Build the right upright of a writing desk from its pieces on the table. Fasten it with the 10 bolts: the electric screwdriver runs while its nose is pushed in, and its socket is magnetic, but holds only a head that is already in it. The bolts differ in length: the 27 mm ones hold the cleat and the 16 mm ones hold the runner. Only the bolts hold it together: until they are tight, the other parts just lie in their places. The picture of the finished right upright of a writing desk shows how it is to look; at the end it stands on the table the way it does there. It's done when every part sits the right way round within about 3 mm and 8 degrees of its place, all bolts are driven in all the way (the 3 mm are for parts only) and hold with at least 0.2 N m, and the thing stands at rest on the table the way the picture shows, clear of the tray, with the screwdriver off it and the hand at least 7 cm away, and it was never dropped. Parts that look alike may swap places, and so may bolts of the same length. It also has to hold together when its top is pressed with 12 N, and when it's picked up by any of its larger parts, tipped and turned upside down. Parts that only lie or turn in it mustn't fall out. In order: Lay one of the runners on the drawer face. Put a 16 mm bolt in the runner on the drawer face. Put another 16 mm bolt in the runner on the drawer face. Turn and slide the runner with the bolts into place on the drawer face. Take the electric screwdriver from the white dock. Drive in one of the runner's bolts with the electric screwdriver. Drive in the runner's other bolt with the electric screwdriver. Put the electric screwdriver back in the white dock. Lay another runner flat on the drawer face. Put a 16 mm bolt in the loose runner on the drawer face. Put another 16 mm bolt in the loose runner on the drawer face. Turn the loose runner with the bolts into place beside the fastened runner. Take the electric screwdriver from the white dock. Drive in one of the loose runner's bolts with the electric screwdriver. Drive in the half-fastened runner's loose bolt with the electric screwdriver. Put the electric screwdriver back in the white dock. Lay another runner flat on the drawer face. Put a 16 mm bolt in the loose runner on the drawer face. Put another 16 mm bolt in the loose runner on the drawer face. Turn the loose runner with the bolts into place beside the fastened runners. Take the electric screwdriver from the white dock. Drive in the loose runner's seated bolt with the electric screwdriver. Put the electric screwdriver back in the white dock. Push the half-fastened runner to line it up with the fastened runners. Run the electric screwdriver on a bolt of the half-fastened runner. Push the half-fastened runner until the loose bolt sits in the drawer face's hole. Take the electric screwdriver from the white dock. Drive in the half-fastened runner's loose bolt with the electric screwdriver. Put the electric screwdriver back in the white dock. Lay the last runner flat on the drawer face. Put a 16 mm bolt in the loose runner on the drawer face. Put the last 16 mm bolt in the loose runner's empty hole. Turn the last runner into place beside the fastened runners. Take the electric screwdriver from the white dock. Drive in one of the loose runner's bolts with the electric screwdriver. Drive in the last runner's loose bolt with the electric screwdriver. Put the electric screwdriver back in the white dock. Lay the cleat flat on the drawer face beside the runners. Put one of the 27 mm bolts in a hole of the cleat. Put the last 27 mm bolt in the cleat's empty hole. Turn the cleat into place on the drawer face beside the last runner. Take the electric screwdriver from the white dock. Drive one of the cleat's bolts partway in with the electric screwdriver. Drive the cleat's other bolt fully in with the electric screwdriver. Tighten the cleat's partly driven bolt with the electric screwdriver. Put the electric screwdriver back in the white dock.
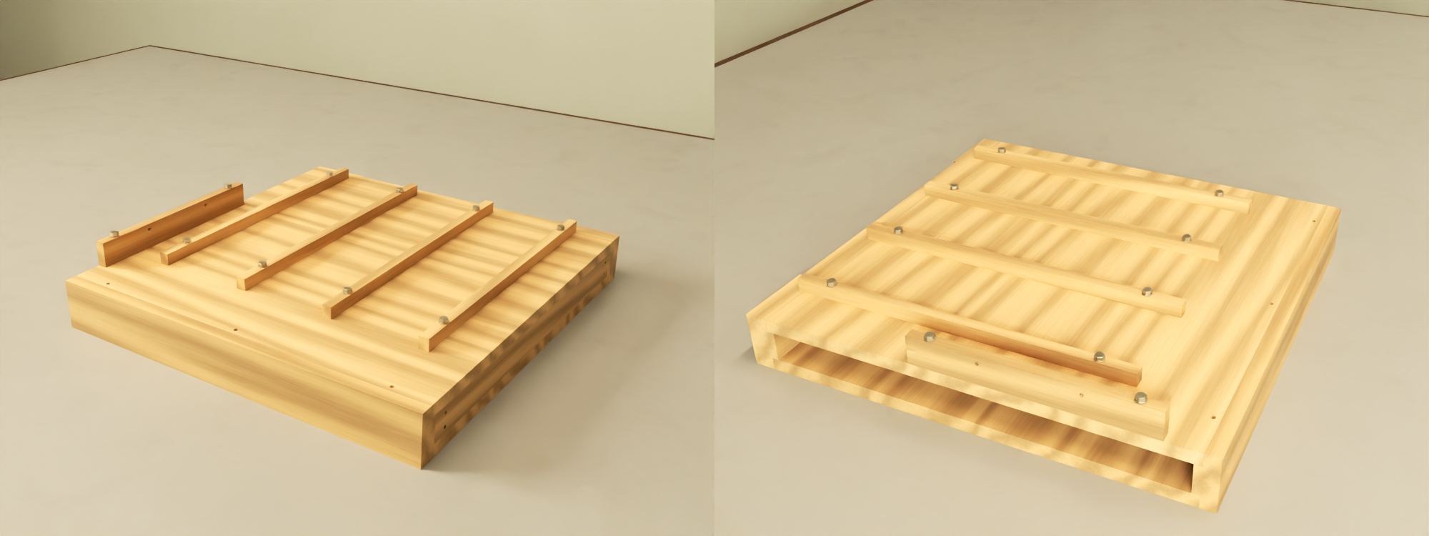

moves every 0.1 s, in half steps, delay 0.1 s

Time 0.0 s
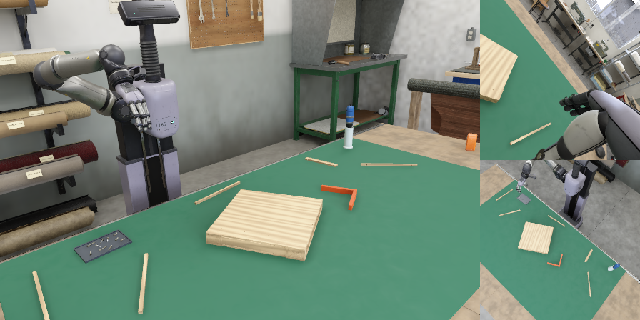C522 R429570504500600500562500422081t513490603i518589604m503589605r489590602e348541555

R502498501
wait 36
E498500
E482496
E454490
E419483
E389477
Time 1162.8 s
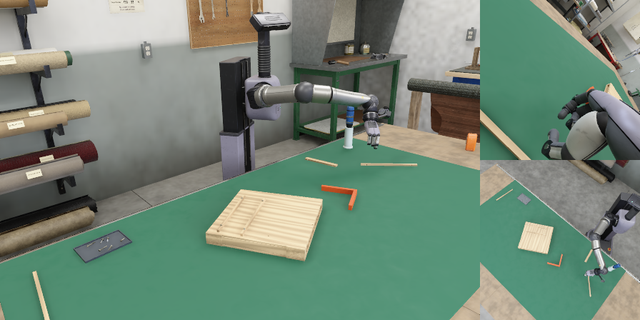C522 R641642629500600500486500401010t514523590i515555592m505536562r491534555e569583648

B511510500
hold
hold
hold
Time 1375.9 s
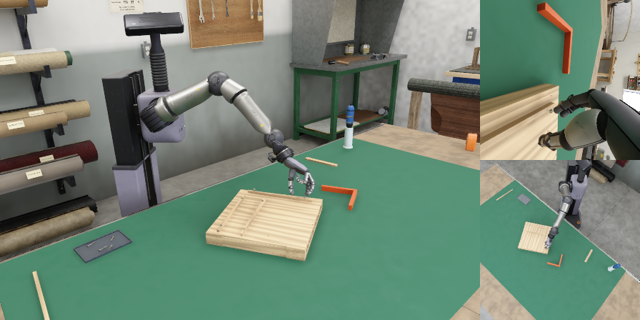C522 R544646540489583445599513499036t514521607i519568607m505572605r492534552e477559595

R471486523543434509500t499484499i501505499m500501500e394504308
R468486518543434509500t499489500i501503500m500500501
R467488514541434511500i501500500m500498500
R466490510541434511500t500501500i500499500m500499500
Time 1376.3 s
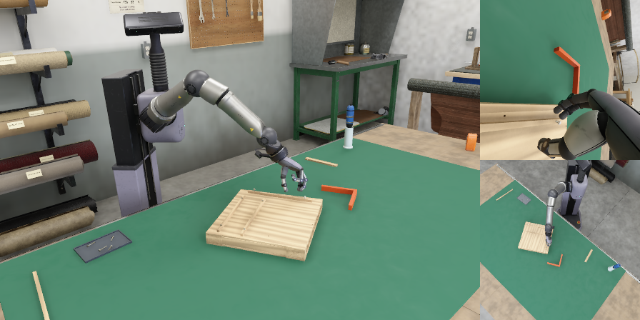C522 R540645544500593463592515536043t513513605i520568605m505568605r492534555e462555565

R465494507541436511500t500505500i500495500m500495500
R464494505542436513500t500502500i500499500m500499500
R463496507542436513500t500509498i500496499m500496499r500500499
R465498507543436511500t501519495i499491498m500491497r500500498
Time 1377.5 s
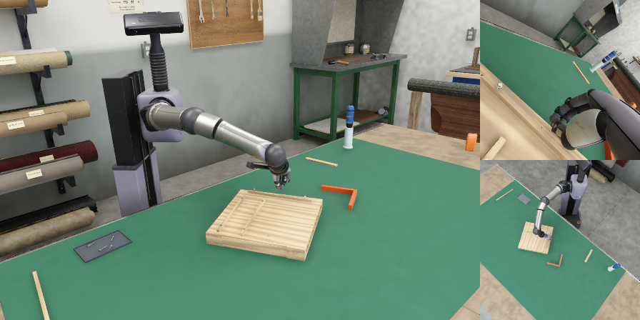C522 R529646549497599511541492591000t514541599i519550604m505548602r492534551e460582550

Rt499492502m500503501
hold
hold
hold
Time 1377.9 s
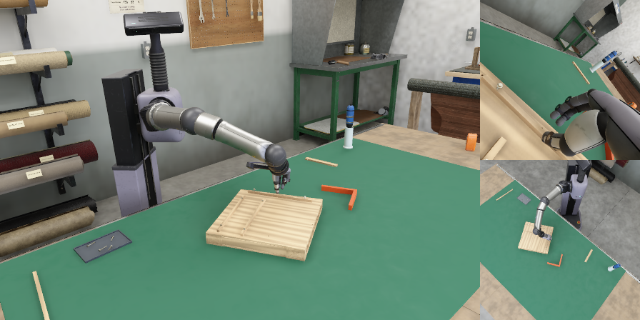C522 R529646549496599511541492591019t512523605i520555606m505555605r492534555e460582550

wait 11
R498510499500504500500
R498524499498510501500
R498532499498512501500
R498532499
R498522499
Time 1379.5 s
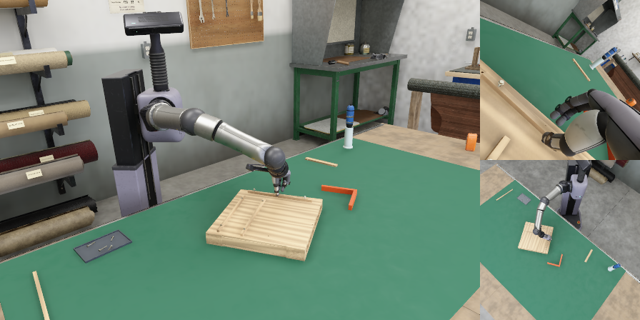C522 R529649549496599510544493589019t512523605i520555606m505555605r492534555e460583550

hold
hold
hold
hold
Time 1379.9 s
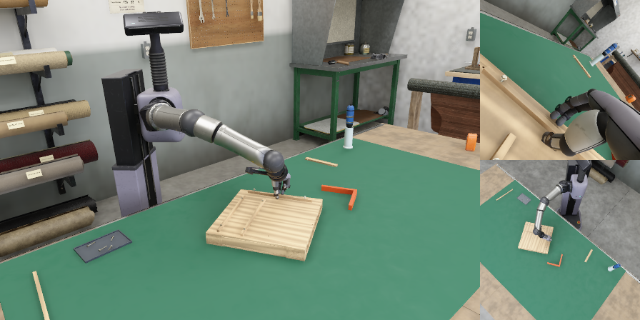C522 R529652549496599510546493588019t513524604i520555606m505555605r492534555e460584550

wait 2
R499502502t500505500i500494500m500495500
hold
Rt500505500i500494500m500495500
Rt500506500i500494500m500495500
Rt500505500i500494500m500495500
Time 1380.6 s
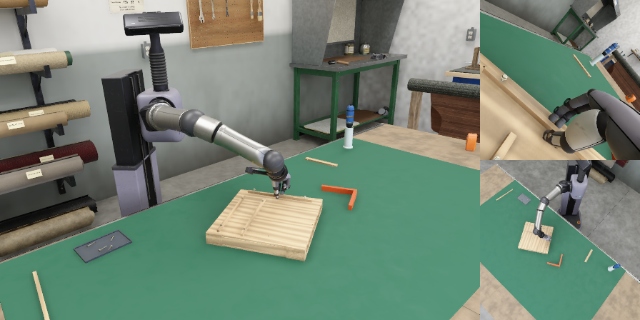C522 R529652548496599510546493588010t513527605i520549606m505550605r492534555e460584550

Rt500506500i500493500m500495500
Rt500503499m500495500
R499502502t500505498m500499499
Rt500506498r500500498
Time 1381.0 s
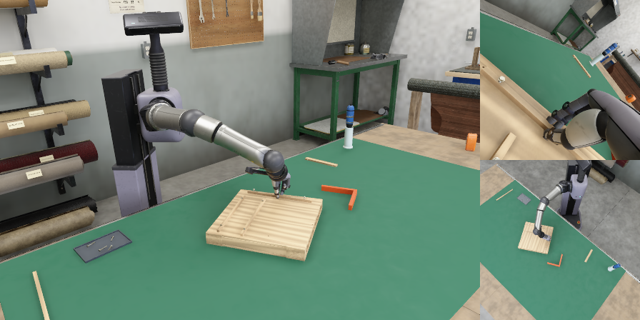C522 R529652548496599510546493588004t513528605i520545606m505546606r492534555e460584550

Ri499498499
Rr500500498
Rr500501498
Ri499498499m500498500
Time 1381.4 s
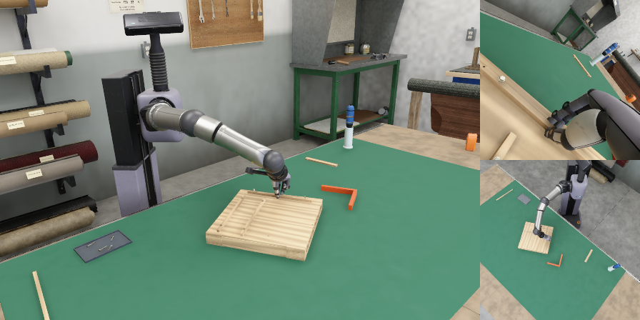C522 R529652548496599510546493589002t513531604i520544606m505546605r492534553e460584550

hold
hold
Rt500503499
hold
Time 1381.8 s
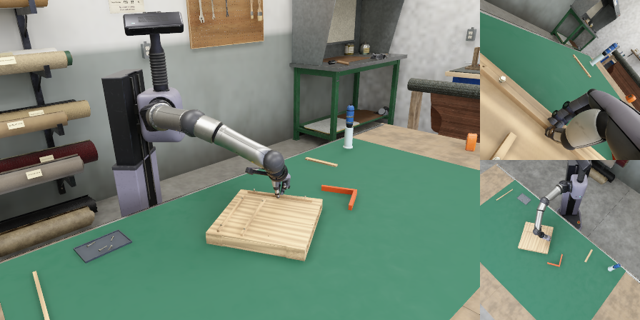C522 R529652548496599510546493589000t513532604i519543605m505545605r491535552e460584550

hold
hold
hold
hold
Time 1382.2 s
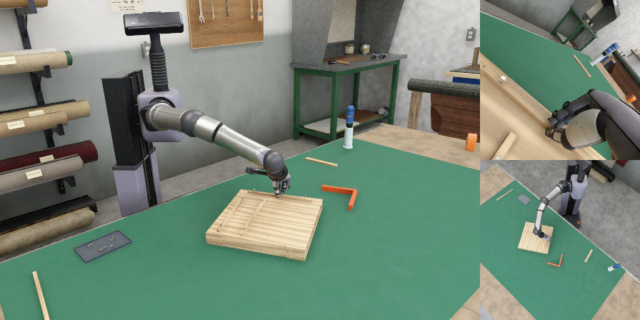C522 R529652548496599510546493589000t513532604i519543605m505545605r491535552e460584550

Rm500499499
hold
hold
hold
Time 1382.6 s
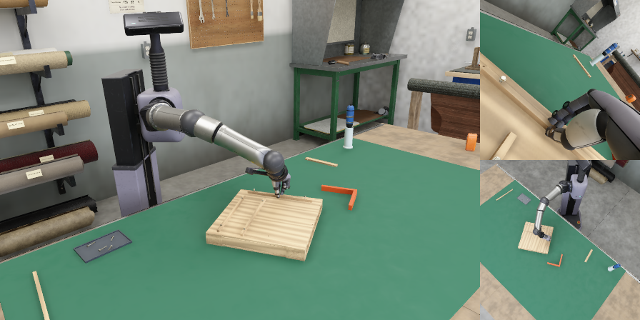C522 R529652548496599510546493589000t513532604i519543605m506546605r491535552e460584550

hold
hold
hold
hold
